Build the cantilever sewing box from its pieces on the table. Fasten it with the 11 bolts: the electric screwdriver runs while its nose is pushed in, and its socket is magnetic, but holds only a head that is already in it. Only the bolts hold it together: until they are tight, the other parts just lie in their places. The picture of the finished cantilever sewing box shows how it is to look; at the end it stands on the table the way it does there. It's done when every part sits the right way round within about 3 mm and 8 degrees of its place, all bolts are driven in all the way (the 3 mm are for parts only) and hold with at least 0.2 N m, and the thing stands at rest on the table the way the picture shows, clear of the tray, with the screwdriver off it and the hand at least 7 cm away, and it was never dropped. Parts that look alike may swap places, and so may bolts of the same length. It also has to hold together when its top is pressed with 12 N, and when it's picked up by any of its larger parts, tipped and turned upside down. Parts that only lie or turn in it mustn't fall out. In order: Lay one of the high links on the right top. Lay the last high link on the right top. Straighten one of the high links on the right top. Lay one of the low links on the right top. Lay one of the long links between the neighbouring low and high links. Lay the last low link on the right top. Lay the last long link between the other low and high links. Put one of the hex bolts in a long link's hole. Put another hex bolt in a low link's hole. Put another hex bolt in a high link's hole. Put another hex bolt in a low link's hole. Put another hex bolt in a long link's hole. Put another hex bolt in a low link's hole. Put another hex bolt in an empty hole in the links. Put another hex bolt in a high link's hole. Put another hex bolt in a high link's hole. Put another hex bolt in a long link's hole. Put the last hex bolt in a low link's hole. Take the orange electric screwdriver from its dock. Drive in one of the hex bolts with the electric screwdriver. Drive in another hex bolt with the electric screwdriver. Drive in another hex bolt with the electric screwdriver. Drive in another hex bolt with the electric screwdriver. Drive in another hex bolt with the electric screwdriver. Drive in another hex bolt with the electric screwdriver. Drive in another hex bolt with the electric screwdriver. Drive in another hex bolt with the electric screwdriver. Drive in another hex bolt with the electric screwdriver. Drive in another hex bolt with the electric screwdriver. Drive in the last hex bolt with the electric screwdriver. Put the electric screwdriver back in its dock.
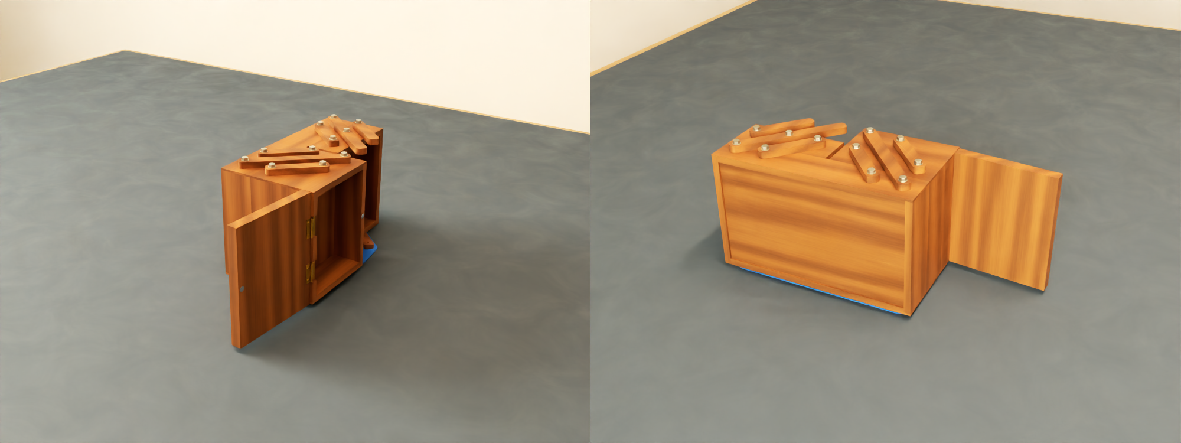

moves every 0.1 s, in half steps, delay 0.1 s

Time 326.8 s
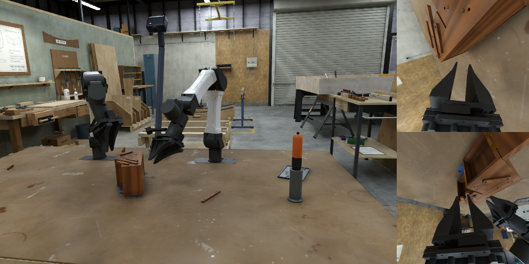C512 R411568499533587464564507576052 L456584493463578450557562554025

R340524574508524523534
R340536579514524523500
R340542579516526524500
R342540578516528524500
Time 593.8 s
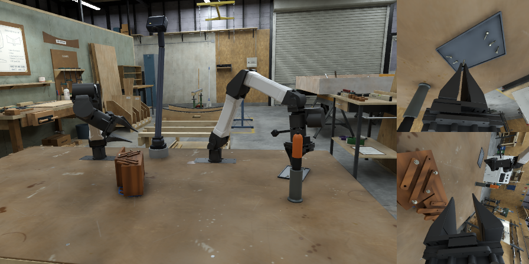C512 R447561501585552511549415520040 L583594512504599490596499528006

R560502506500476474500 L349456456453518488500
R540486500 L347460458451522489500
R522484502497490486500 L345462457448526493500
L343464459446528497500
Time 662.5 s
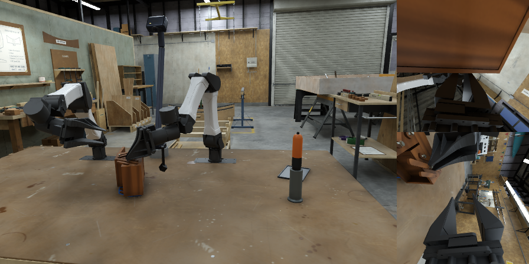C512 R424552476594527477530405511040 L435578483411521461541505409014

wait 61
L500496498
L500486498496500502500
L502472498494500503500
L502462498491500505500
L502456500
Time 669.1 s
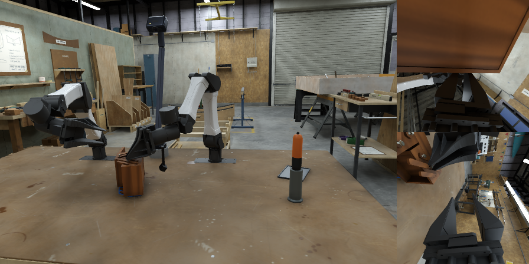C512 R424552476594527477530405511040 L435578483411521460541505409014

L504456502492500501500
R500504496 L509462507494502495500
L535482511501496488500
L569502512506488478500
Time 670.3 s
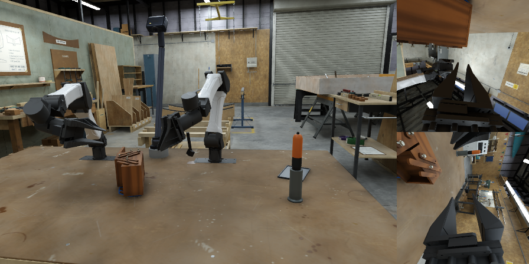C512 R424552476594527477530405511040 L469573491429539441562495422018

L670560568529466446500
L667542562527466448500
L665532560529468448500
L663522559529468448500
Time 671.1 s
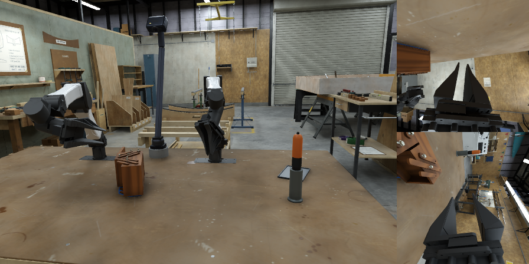C512 R424552476594527477530405511040 L516582503478575437583480448016

L651526560550474464500
L651520558551476471500
L651518556551478475500
L652516554550480481500
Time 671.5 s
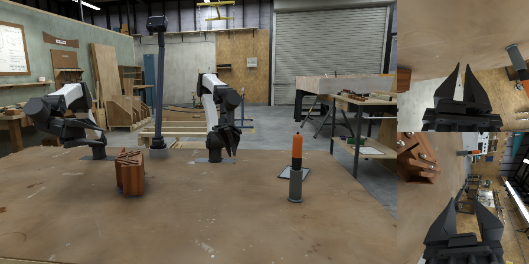C512 R424552476594527477530405511040 L535585509495587451588480456016

L650516554552482485500
L647516556551486491500
L644516554551488497500
L642516553548490502500
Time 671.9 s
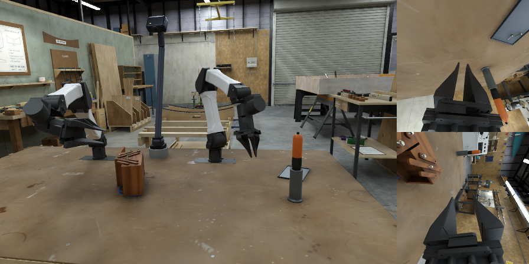C512 R424552476594527477530405511040 L558588516505596474593486465016

L640520553546492506500
L638526553541492510500
L638532551537492511500
L636538545531492511500
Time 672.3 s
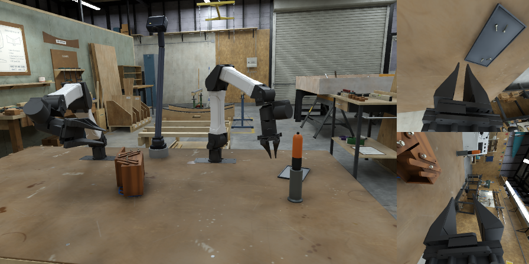C512 R424552476594527477530405511040 L578592522502600492596495472016

L625540536525494510500
L610544528519496508500
L585542520514498505500
L563540512508500503500
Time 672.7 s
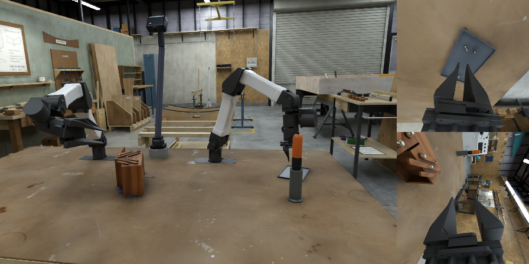C512 R424552476594527477530405511040 L595598526499600501597501477016

L537538511508502503500
L515536513508502505500
L507532511
L505526509506504503500
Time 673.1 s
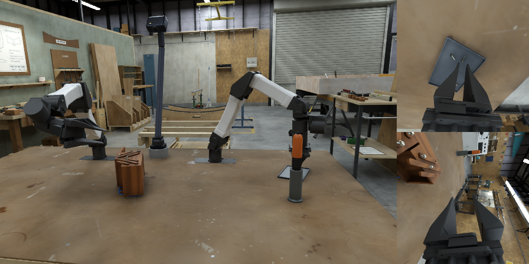C512 R424552476594527477530405511040 L598602527496600503597504478016

L505522509
hold
hold
hold
hold
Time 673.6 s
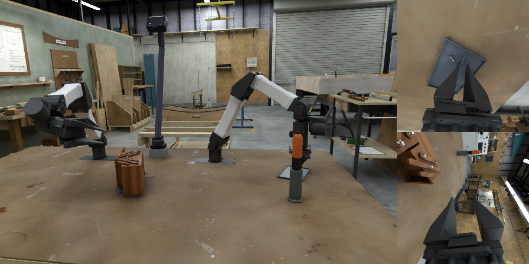C512 R424552476594527477530405511040 L598603527497600503597504477016

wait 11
L501512506502504502500
L502498496496510500500
L503486490492514499500
L503486488
L501490490
L498506496496508504500
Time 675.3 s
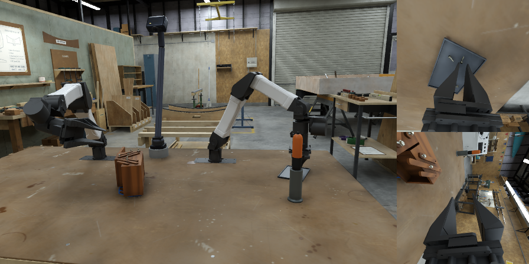C512 R424552476594527477530405511040 L599603526496600503596504474016

L496518500499506508500
L496522500501504508500
L496526502
L496528504505502509500
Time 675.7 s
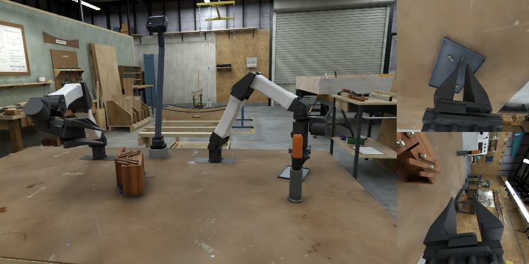C512 R424552476594527477530405511040 L598603526495600502596505473016

L496526504505500507500
L498524504505500507500
L498520504
L498518504
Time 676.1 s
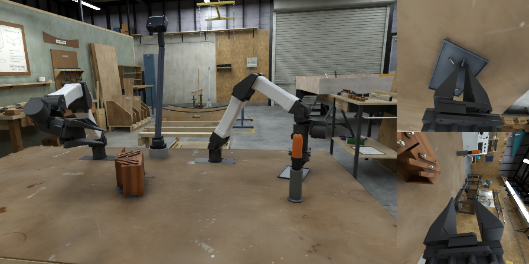C512 R424552476594527477530405511040 L598605527494600504596507473016

L498520504504500504500
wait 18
L498518504
L500508502502500502500
L502500500500500500484
hold
L500498500
hold
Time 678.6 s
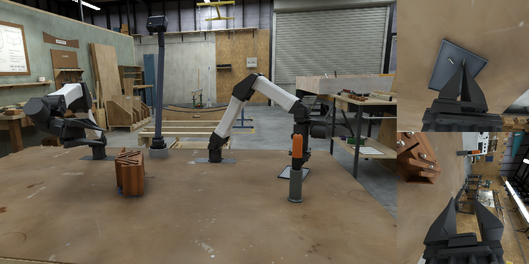C512 R424552476594527477530405511040 L598605526494600504596507473006

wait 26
L502494500500500500500
L504482496496500496500
L509472495495500493500
L509468495495500491500
L507460493493500491500
L501450488493498489500
L492444481491496489500
L472446473487494491500
L447448465481494490500
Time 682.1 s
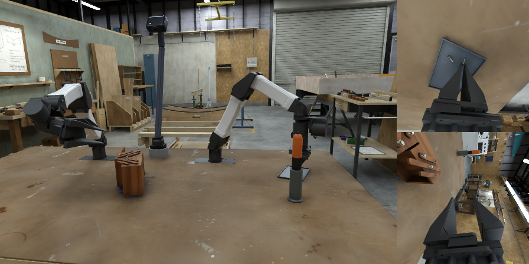C512 R424552476594527477530405511040 L598602525497600502596503473006

L414446458477496490500
L384448455473500489500
L366450451467502489500
L358454449463506489500
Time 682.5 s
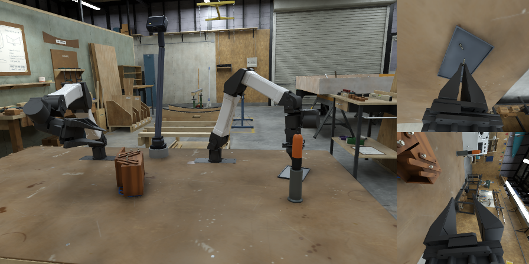C512 R424552476594527477530405511040 L585595520502600493595496470006

L356458448459506490500
L356464446456508494500
L355468444454508498500
L351470442450512501500
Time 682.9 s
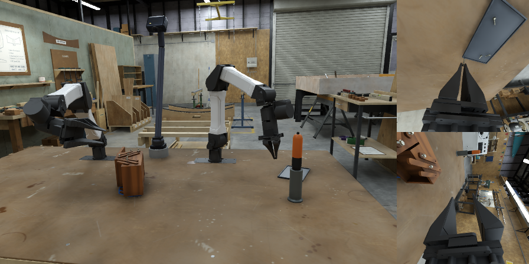C512 R424552476594527477530405511040 L567590515506598479593487465006

L349470442447514507500
L347470442447516513500
L347466440446518519500
L343464437446520523500
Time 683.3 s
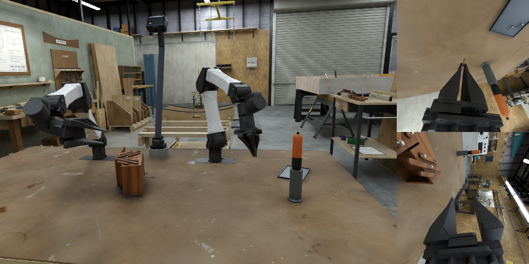C512 R424552476594527477530405511040 L546585508502590457589479459006

L339462437447522529500
L337460437448524535500
L337458439450526540500
L337458439452528544500
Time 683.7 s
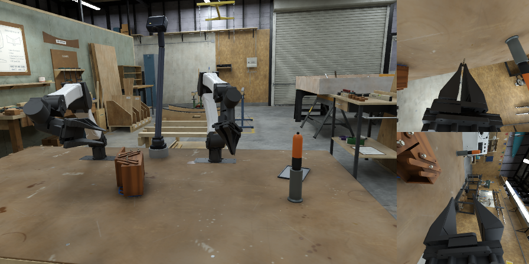C512 R424552476594527477530405511040 L524580501486578439584477451006

L333460440457528548500
L331460440461530551500
L329456440465530553500
L329448438467532553500
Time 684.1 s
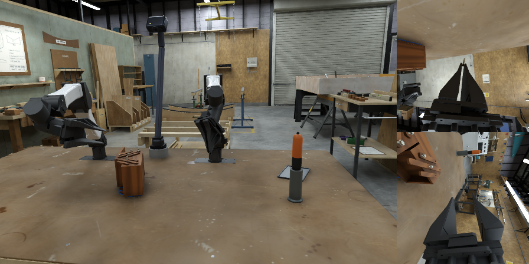C512 R424552476594527477530405511040 L499576494460560431578483440006

L329438438467532553500
L329430440469532553500
L328430444473532552500
L328438448477534550500
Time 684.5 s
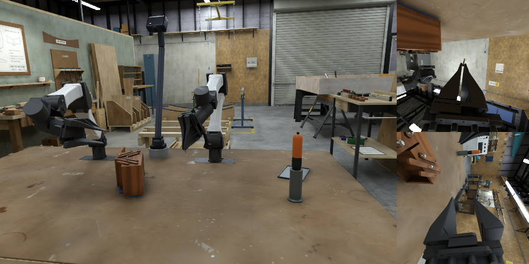C512 R424552476594527477530405511040 L480570487441544432572490431006

L330446450483534549500
L334448450486532545500
L338450453486530541500
L347456456487528537500
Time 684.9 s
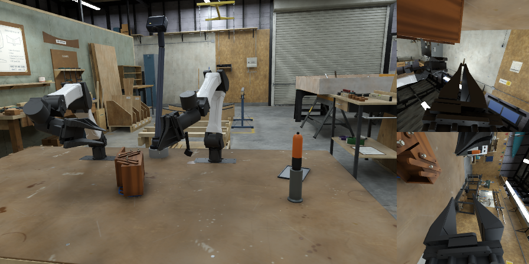C512 R424552476594527477530405511040 L458570482425531441562500421006

L365470461487524531500
L390492470492520523500
L423520485497514516500
L452534498501510510500
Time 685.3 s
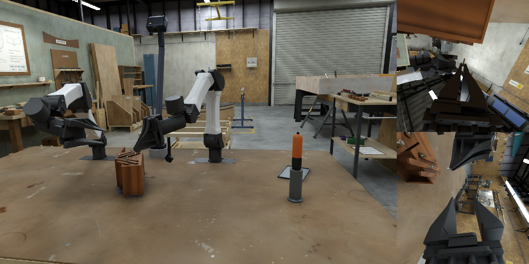C512 R424552476594527477530405511040 L439571477416521450552504415006

L472532501503508506500
L482526502
L487522505
L491522507504504502500
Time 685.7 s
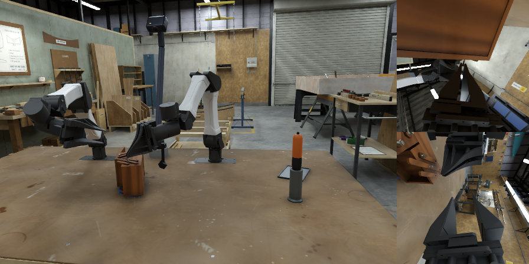C512 R424552476594527477530405511040 L437574477415520451550505414006

hold
L495520510
hold
hold
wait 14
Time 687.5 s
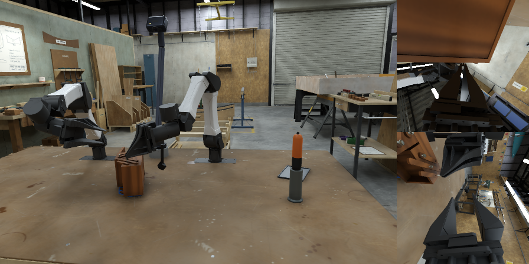C512 R424552476594527477530405511040 L436574476415520451550505414006

L495520510
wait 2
L495518510
L498506504500502500500
L500496498494502497500
L500492496
L500492496492502497500
hold
L498496498
L498508498498502498500
